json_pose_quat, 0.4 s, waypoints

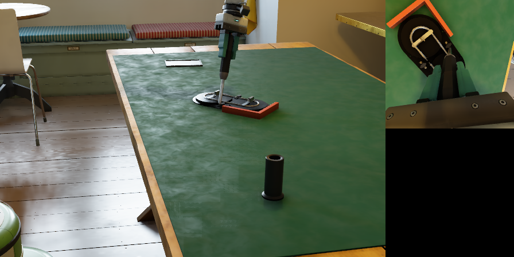R 791 179 161, -20 -29 -94, -91 -30 28, 28. Base. Camera 331 -1610 578, 18 92 -34, 98 -19 0
{"arm": {"position": [0.791, 0.179, 0.161], "rotation": [0.177, 0.806, -0.566, 0.002], "gripper": 0.028}, "base": [0.000, 0.000, 0.000]}

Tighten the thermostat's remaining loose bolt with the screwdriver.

{"arm": {"position": [0.788, 0.175, 0.162], "rotation": [0.171, 0.806, -0.566, 0.002], "gripper": 0.000}}
